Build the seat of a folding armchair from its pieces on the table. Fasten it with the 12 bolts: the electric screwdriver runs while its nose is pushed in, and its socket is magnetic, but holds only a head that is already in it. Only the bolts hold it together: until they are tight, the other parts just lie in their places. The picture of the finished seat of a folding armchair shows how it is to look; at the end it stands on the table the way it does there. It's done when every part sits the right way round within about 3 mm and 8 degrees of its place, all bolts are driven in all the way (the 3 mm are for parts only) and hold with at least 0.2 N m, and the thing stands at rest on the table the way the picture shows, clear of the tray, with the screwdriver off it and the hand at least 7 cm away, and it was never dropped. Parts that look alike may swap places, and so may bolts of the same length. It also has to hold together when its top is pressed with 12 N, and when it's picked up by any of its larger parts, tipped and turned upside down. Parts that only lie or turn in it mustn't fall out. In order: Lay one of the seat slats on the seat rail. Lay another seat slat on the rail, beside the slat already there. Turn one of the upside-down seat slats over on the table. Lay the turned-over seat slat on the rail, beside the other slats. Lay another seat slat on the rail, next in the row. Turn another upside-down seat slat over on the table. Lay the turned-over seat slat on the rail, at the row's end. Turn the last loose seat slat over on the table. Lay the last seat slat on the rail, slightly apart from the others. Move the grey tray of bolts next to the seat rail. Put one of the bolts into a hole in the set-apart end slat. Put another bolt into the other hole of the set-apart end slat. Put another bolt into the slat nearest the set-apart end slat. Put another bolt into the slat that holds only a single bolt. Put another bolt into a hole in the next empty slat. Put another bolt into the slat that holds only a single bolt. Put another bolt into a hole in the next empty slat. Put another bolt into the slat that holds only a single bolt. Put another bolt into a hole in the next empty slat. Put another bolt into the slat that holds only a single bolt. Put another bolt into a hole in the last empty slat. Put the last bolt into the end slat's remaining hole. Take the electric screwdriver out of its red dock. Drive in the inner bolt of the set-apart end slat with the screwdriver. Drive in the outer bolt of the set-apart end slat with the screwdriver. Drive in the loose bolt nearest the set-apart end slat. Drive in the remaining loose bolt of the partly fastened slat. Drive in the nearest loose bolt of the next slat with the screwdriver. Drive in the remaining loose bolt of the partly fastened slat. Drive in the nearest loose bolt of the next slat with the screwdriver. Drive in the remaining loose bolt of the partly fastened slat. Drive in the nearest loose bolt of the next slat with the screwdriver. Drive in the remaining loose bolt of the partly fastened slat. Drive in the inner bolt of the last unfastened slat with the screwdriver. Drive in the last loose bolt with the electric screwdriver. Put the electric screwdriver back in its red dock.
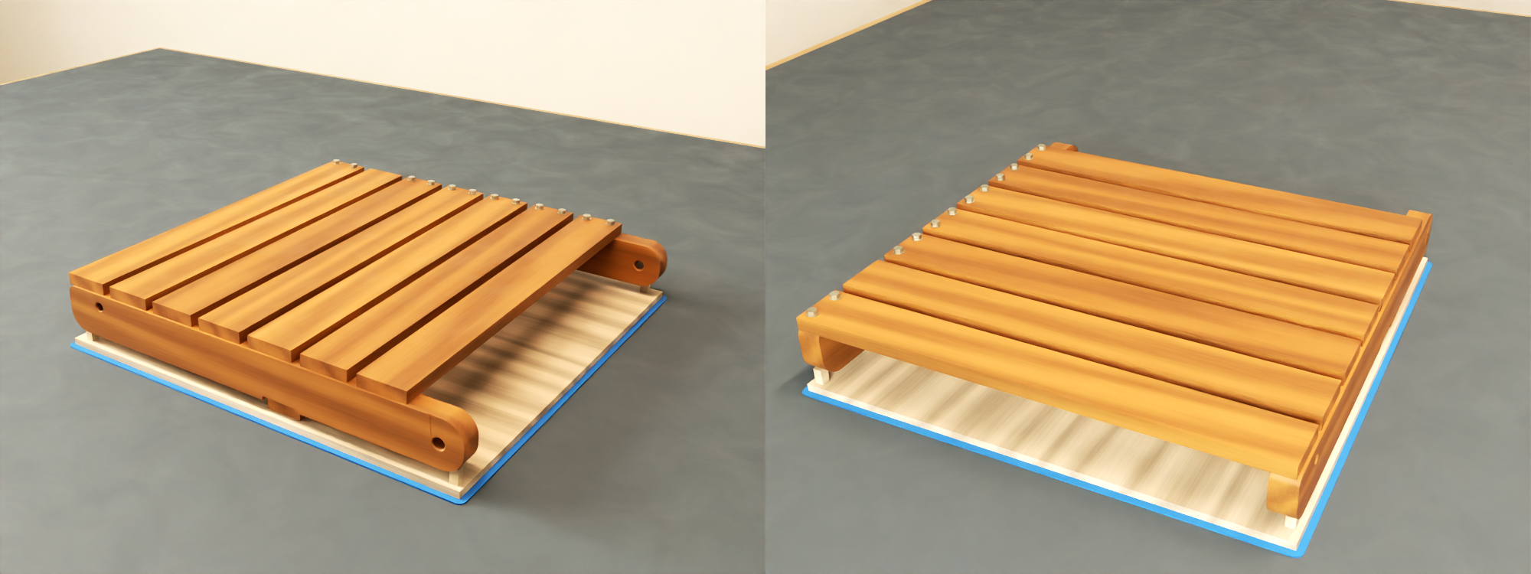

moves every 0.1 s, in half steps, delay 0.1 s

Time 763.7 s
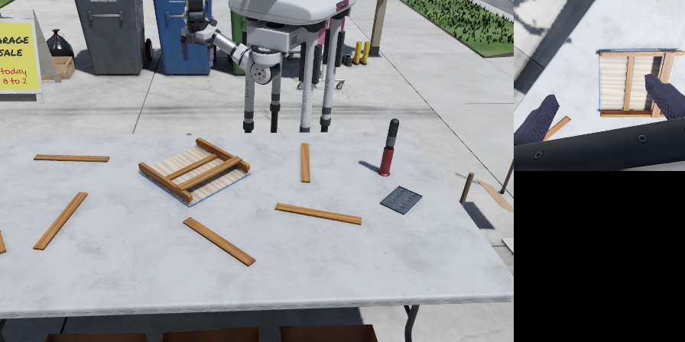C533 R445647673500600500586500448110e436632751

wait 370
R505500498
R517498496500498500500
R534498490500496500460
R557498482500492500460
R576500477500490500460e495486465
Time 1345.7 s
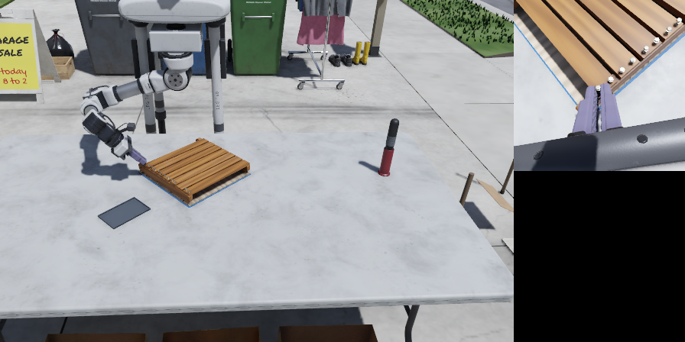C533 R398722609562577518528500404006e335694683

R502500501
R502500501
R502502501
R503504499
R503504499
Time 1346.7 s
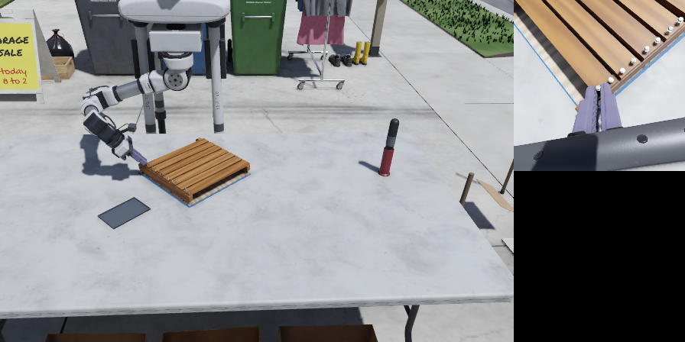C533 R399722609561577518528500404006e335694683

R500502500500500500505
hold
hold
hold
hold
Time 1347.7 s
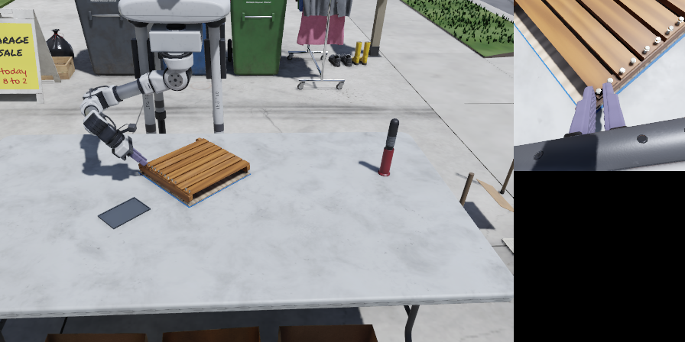C533 R399723609561577518528500404011e335694683

hold
hold
hold
hold
hold
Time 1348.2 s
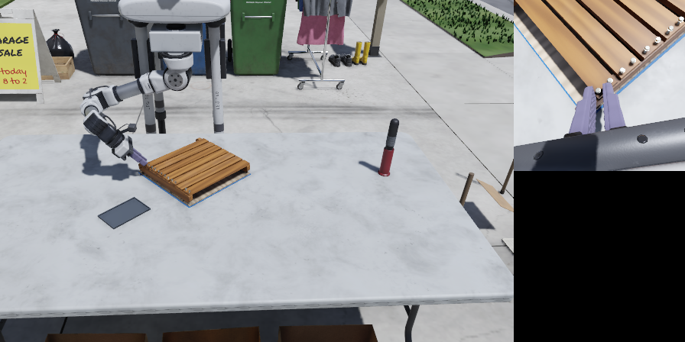C533 R399723609561577518528500404011e335694683

hold
hold
hold
hold
hold
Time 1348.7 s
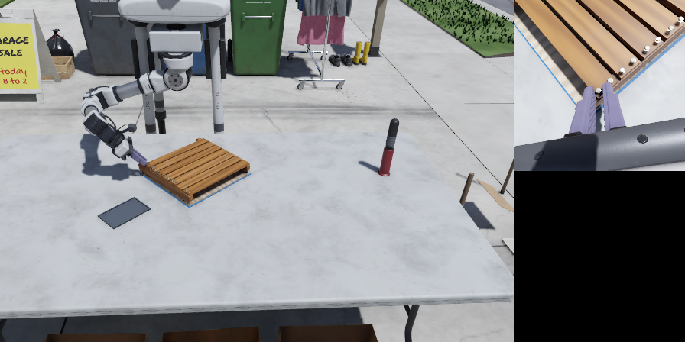C533 R399723609561577518528500404011e335694683

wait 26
R502494501
R502484501
R500476500
R500470500
R498470499
R498474499
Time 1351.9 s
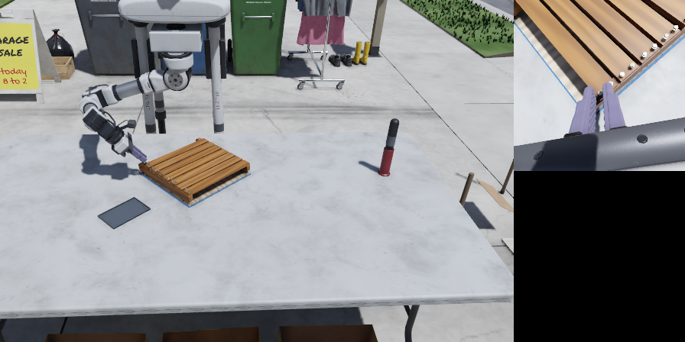C533 R399717609561577518528500404011e334691682

R500484500
hold
R500498500
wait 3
B500501500
B499504500
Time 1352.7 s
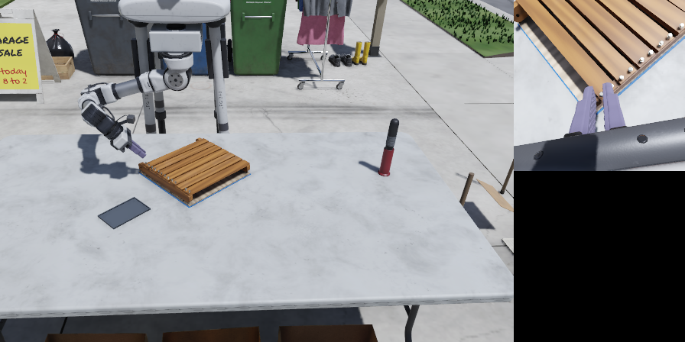C533 R399714609561577518528500404011e334690681

B498509500
B497514500
B496519500
B495524500
B494528500
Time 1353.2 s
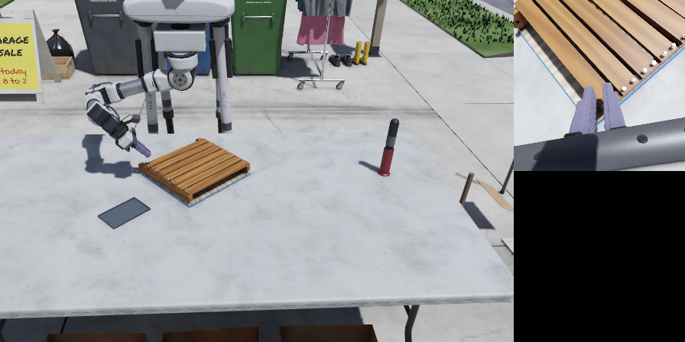C533 R405714611561577518528500404011e342690684

B493532500
B493535500
B492538500
B492540500
B491542500
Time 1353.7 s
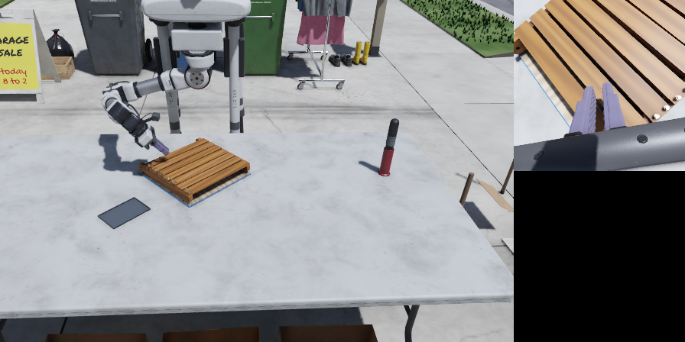C533 R424714616561577518528500404011e361690689

B491543500
B491543501
B491543501
B491542500
B491540500
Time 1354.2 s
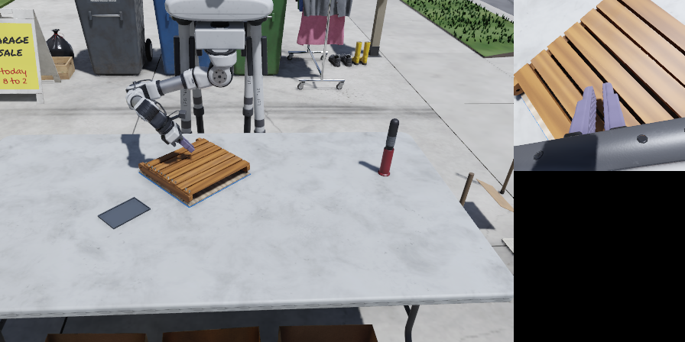C533 R447714622561577518528500404011e384690695

B492538500
B493536500
B493532500
B494528500
B495524500
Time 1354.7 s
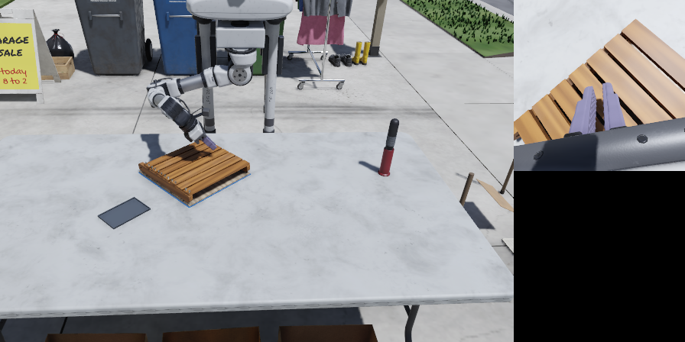C533 R464714627561577518528500404011e399690700

B496520500
B497515500
B498509500
B499504500
hold
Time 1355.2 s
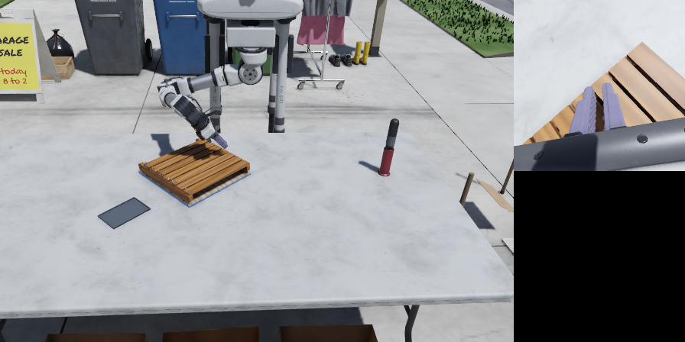C533 R474714630561577518528500404011e409690702

hold
hold
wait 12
R502492501
R504480500500500500540
R513458499499500502540
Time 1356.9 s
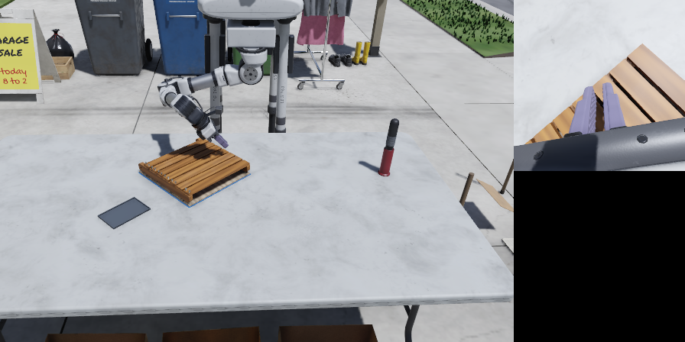C533 R474712630561577518528500404011e409689702

R526438500498500504540
R541426499498500506540
R555424498500500506538
R568430497499500508500
R578440495496500509500
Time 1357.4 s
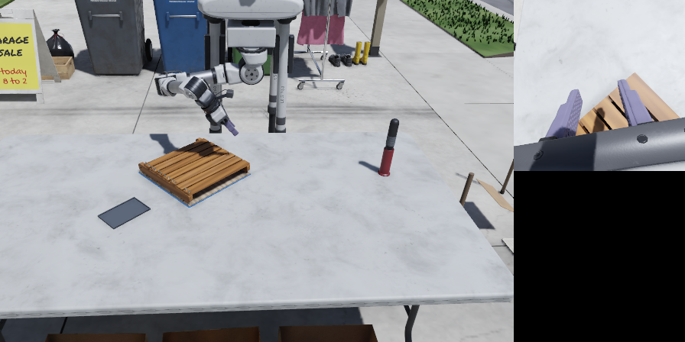C533 R486694629556581517528500404056e408676692

R585448493496500509500
R589456493496500509500
R594462493496500509500e528432425
R597466496496500509500
R599472495497500512500
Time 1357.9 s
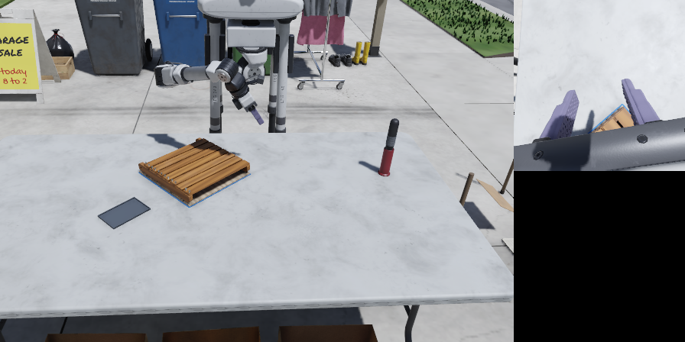C533 R511682628548587514529500404056e414658672

R600478493497500512500
R601482496495500511500
R601482502495500511500
R600480504495500511500
R600482499495502511500
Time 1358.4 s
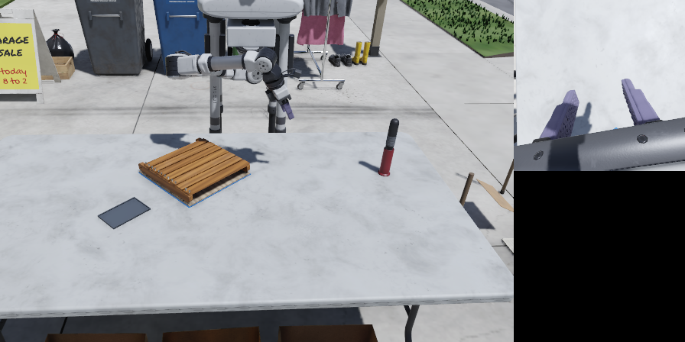C533 R538676627537592512529500404056e433641651

R601486496496502509500
R600486493496500509500e602474435
R601488496495500511500e611490435
R604490499495500511500e618500438
R604488499495500511500e623510442
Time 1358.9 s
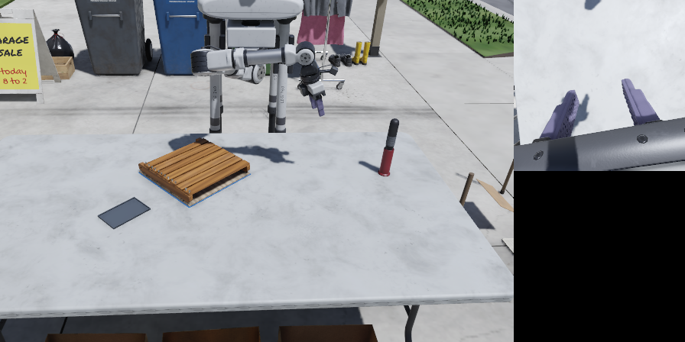C533 R566673626527596508528500404056e461634634

R600490497495500511500e624506455
R601494496497500514500
R604494493495500513500e630498482
R604496493495500511500e630510488
R599502490495500511500
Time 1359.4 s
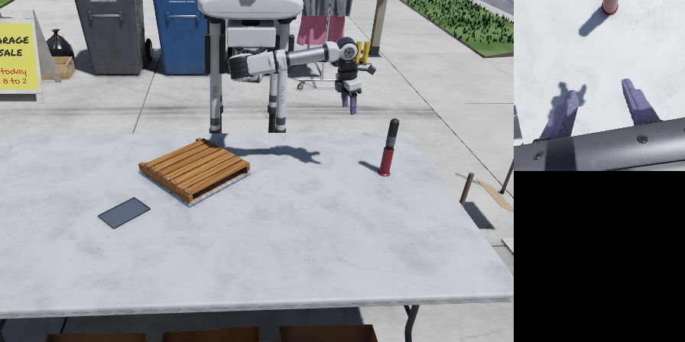C533 R591671625517598505529500404056e489634627

R599504490495500511500
R601504491495500511500
R603506492495500511500
R600508493495500511500
R583510497494500509500
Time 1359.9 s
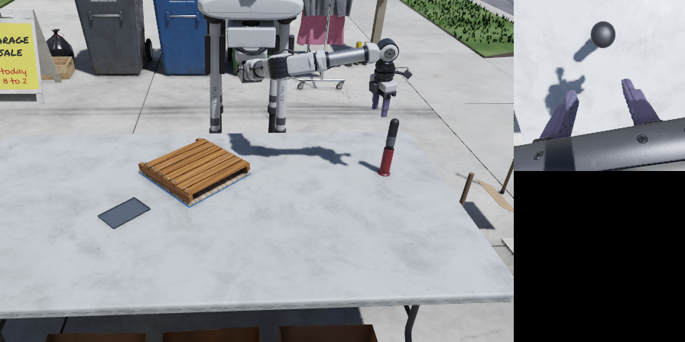C533 R618672623505600503528501404056e524634631

R565514498495500507500
R543514496496500505500
R525512497
hold
R503502499500500500500
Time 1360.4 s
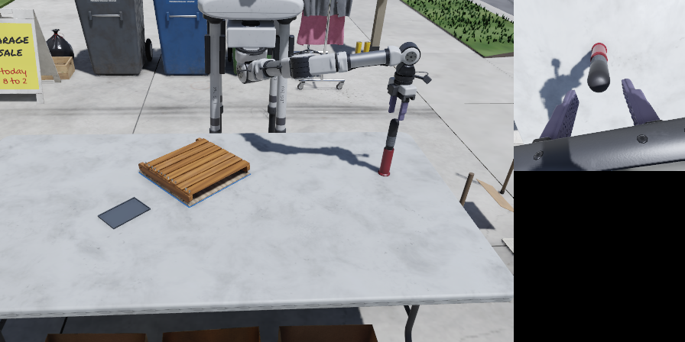C533 R631675623500600500528500404056e544636640

hold
hold
hold
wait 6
R500504500
R501510503
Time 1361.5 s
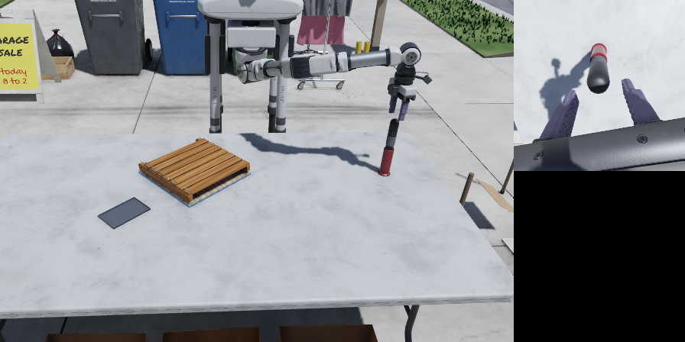C533 R631675623500600500528500404056e545636641

R499522502
R499534502
R500550500
R502562501
R500562500
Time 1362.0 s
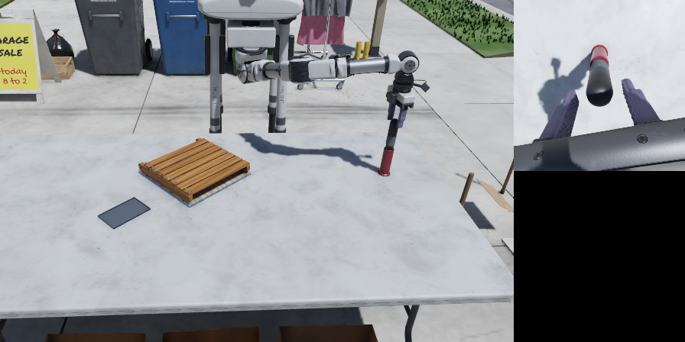C533 R631686624500600500528500404056e543641638

R498556499
R498544499
R498532499
R499520502
R500510500
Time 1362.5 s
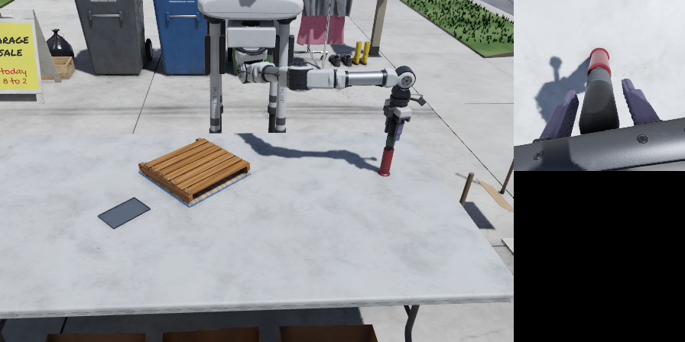C533 R631697624500600500528500404056e542646635

hold
R500500500
R500500500500500500464
R500500500
hold
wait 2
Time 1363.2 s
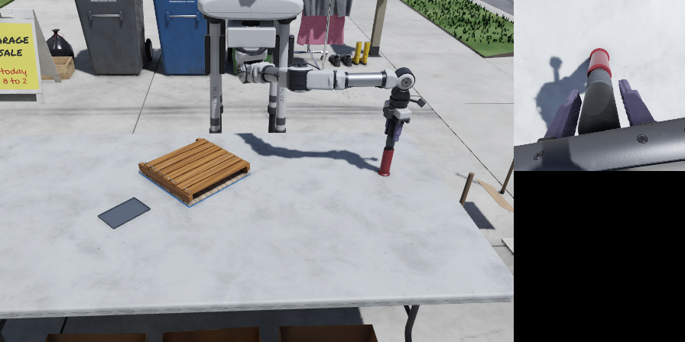C533 R631698624500600500528500404035e542646635

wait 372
R500500500500500500522
hold
hold
hold
hold
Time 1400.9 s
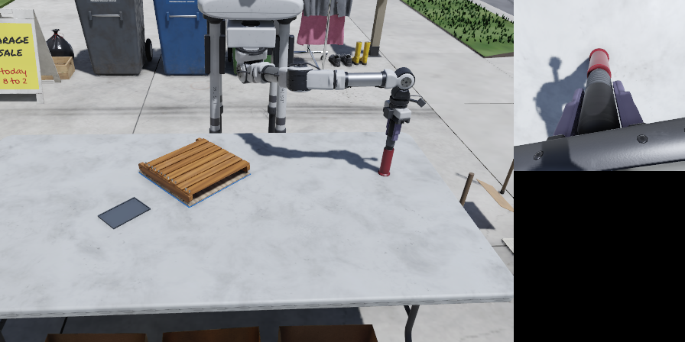C533 R631697624500600500528500404049e542646635

hold
R499496502
R501486503
R502470501
R502454501
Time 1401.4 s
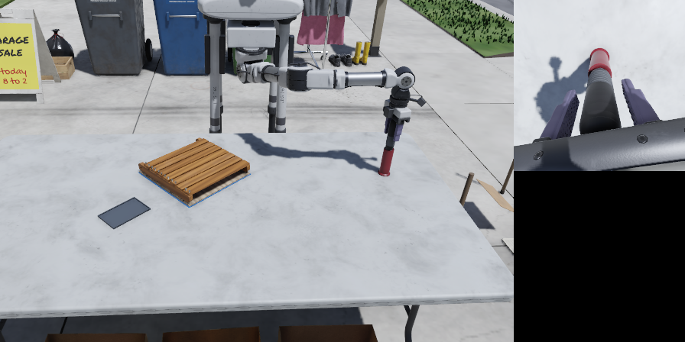C533 R631695624500600500528500404056e542645636

R502440501
R500430500
R502428501
R501436503
R499452502
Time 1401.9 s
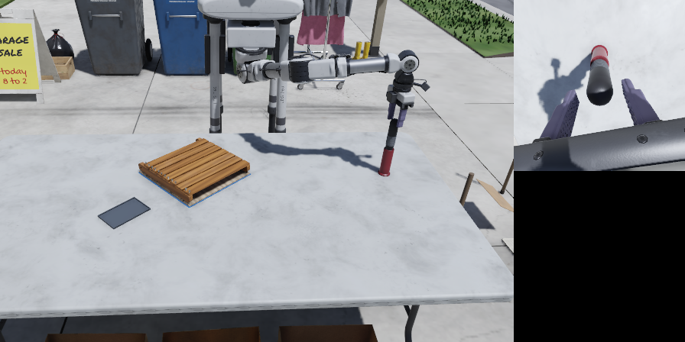C533 R632678624500600500528500404056e544637640

R500470500
R501486498
R501494498
hold
hold
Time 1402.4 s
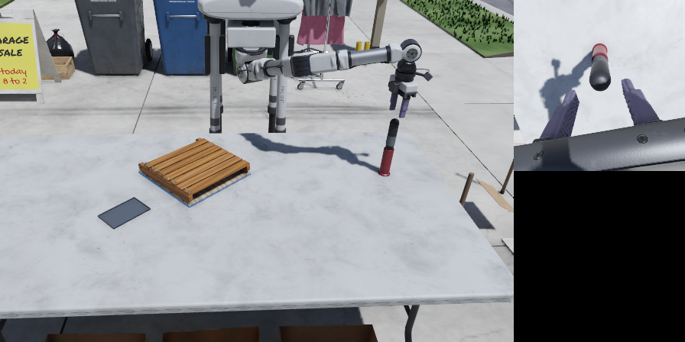C533 R631672624500600500528500404056e545635642

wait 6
R498500499
R486500497
R473498493500498500460
R448494490500496500460
R425494487500494500460
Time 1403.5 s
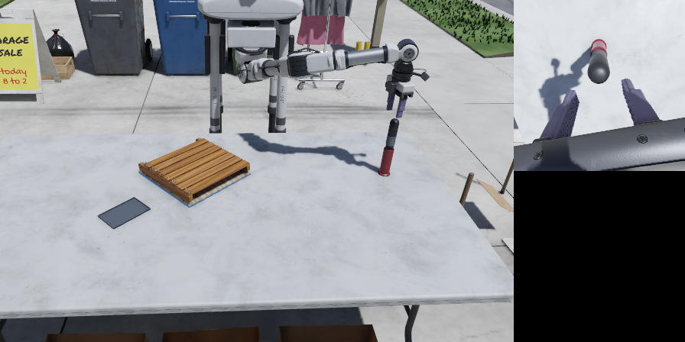C533 R625672623500600500530500405056e539634638

R405496483500492500500
R395498481502492501500
R392498478502492501467
R392496478502492501500
R394498479502492501500
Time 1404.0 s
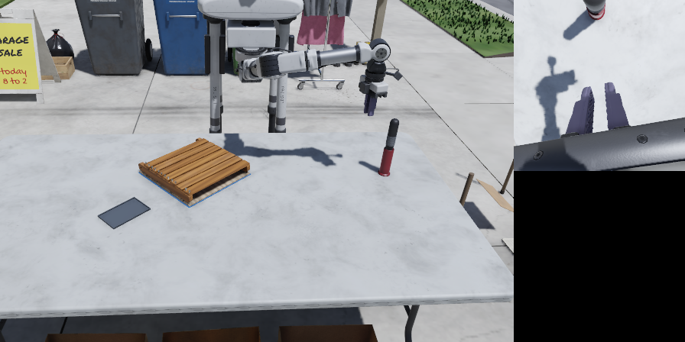C533 R598671617500600499536499407015e510632628

R396500479502492501500
R396502479502492501500
R396502479501492503500
R396506479501492503500
R398508480502492501500
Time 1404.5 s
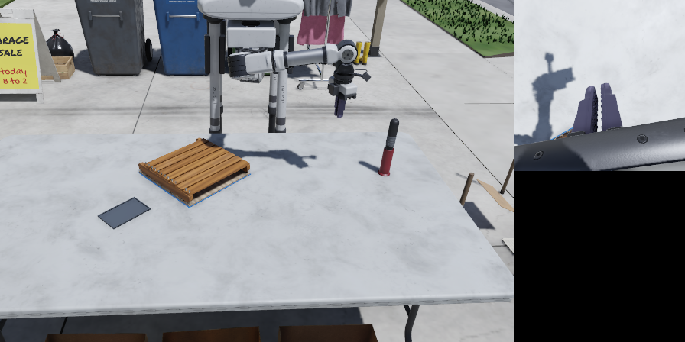C533 R570672612500600500543500410007e483633628

R399510478500492500500
R399510478500492500500
R398508480501492503500
R398508480501492503500
R397510482500492500500
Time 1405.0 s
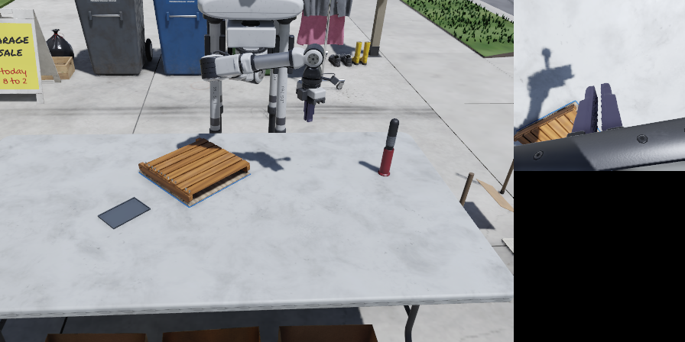C533 R546674607500600500549500413007e464636632

R393514482500492500500e414500547
R391514482502492501500
R393514481501492503500
R397518478500492500500e436514547
R398520474500492500500e443492557
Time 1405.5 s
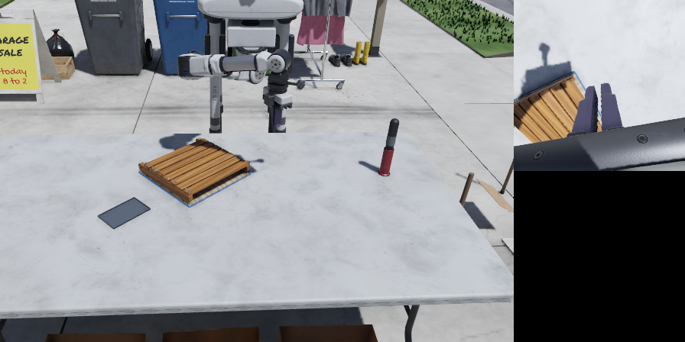C533 R517678602500600500556500417007e442640643

R399520478500492500500
R400522481499492502500
R398528480499494502500
R399530478500494500500
R401530479500492500500e463516543
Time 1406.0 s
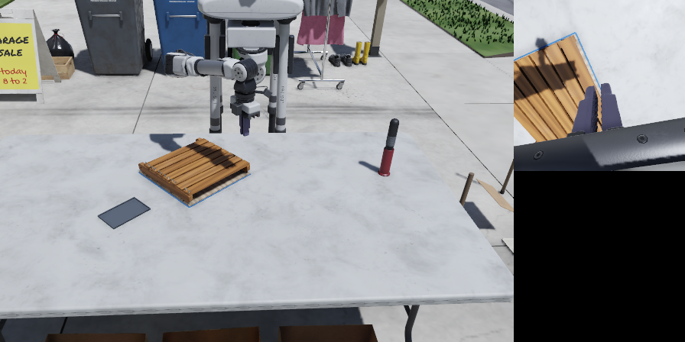C533 R490684596500600500562500421007e427643656

R400530481499492502500e470490548
R401530484499492502500
R404532487500492500500
R405538483500494500500
R406542481499494502500
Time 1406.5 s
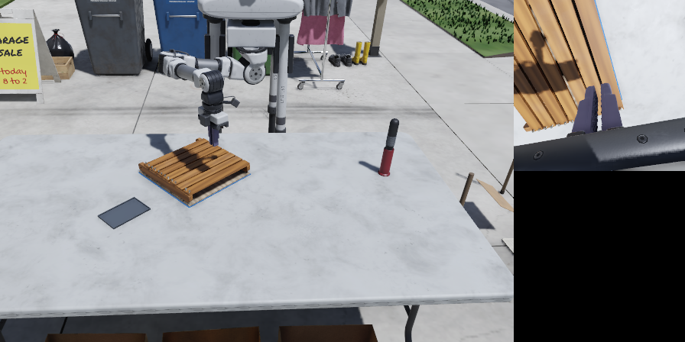C533 R463693591500600500567500426007e419647668

R414550484500494500500
R423560488500494500500
R434572488499494502500
R446576489
R461570491500498500500
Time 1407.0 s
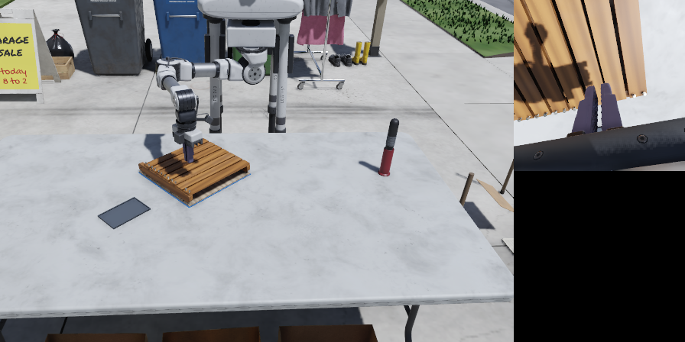C533 R442709588500600500572500430007e414656673

R473558493500498500500
R484538496
R494520500
R497508501
hold
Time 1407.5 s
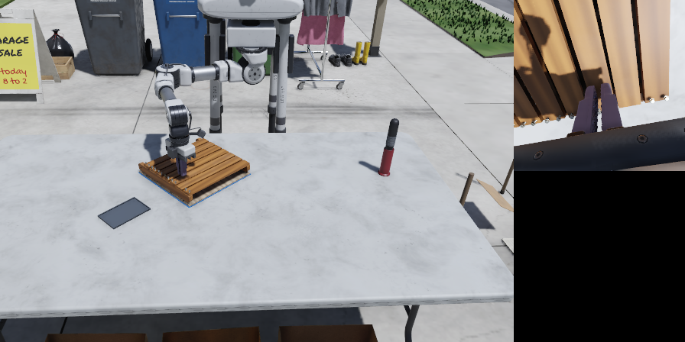C533 R437720586500600500572500431007e414662673

hold
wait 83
R500504500
R500508500
R499514502
R499516502
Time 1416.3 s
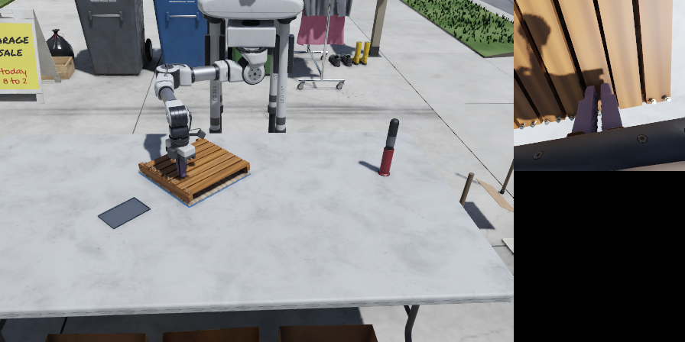C533 R437721586500600500572500431007e414663674

R499512502
R500508500
R500506500
R500506500
hold
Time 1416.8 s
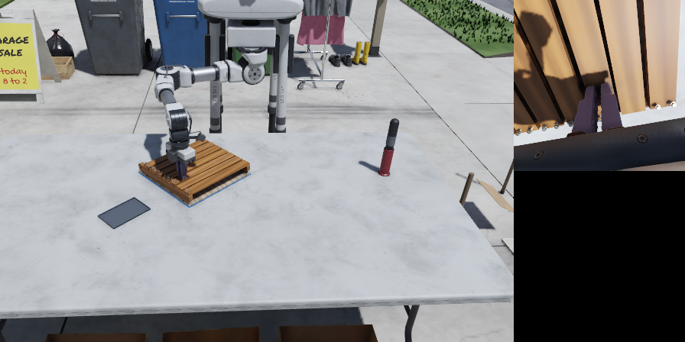C533 R437724587500600500572500431007e413664674

hold
hold
hold
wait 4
R499502502
R497502501
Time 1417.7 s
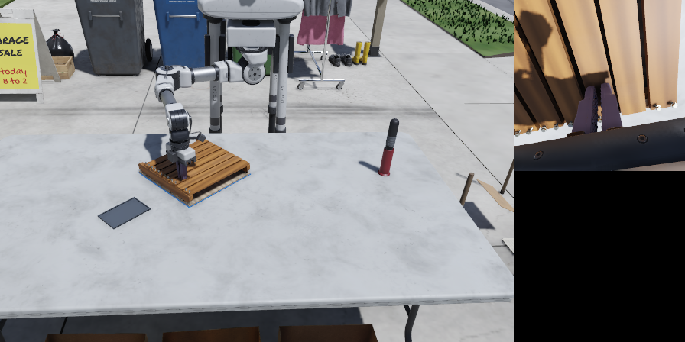C533 R437724587500600500572500431007e413664674

hold
R497502501
R497504501
hold
hold
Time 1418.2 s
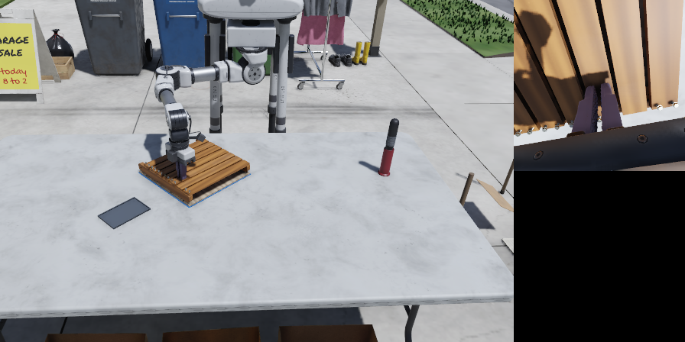C533 R437724587500600500572500431007e413664674

R497502501
hold
hold
hold
hold
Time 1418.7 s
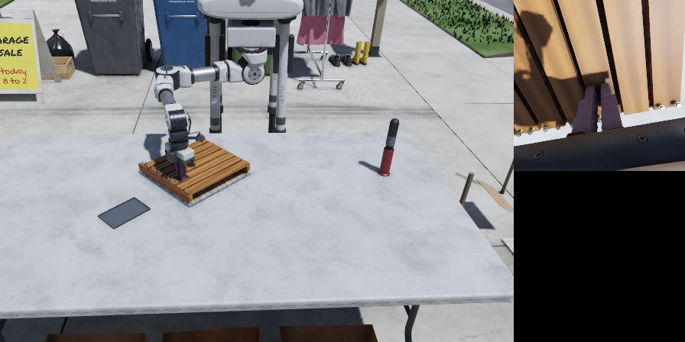C533 R436724587500600500572500431007e413665674

hold
hold
hold
hold
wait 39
R502488501
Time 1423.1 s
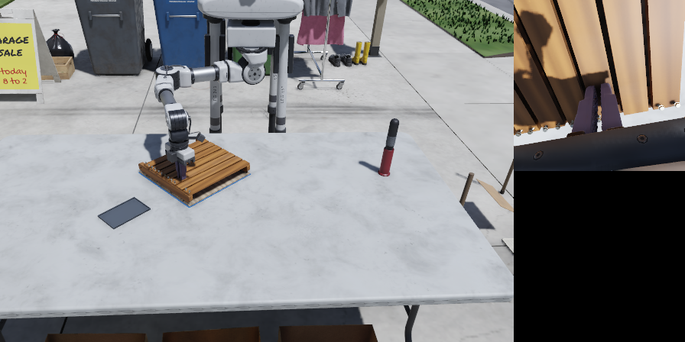C533 R436724587500600500572500431007e413664674

R506472502500500500540
R517450505500500500540
R532430506500500500540
R546418508500500500540
R561420510500500500537
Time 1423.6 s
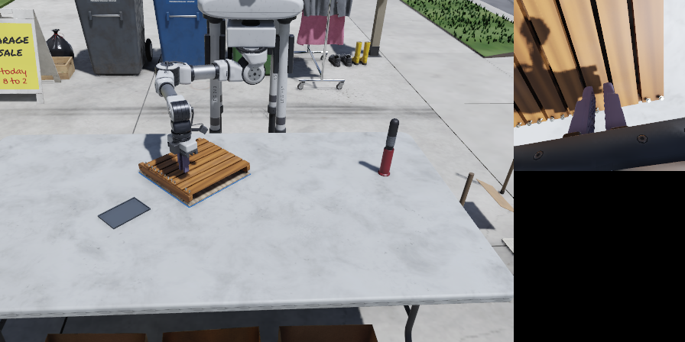C533 R441712588500600500572500431027e414657674

R571430511
R579438513
R587446514
R594454514
R596460518
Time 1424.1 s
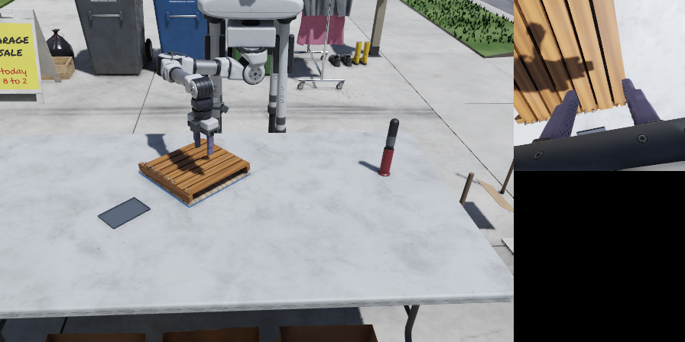C533 R462694592499600500572500431056e418647668

R598464520
R598466520
R600468519
R600468519
R600470519
